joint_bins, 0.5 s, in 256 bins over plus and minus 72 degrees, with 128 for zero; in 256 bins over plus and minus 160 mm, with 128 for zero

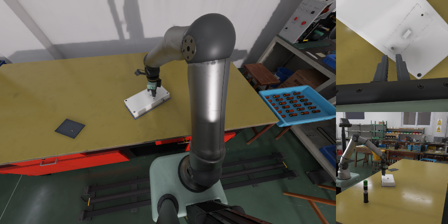R joints -3 24 16 107 -5 49 -52, 509 146 107, 1 4 -100, 96 -29 0, 14. Torso joints 404. Base. Camera 2 138 643, 55 -9 -83, -16 -99 0

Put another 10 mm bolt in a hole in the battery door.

109 140 118 112 112 152 160 23 128 128 128 128
